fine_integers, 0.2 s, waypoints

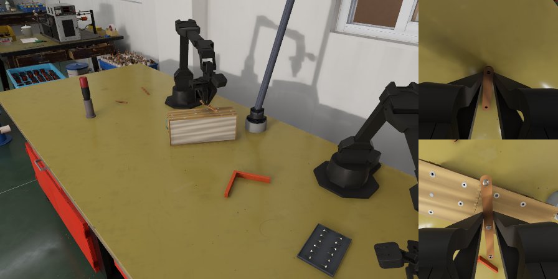R 232 -85 168, 1 1 -100, -98 17 -1, 12. L 376 793 12, 0 1 -100, 82 57 0, 12. Camera 1002 781 664, -58 -64 -50, -74 67 1
23233,-8500,16771,-20122,23966,16,1181,37649,79295,1206,-14468,-27850,-76,1203

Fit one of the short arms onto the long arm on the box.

24845,-9332,16794,-16962,26307,99,812,37658,79325,1204,-14442,-27858,-51,847
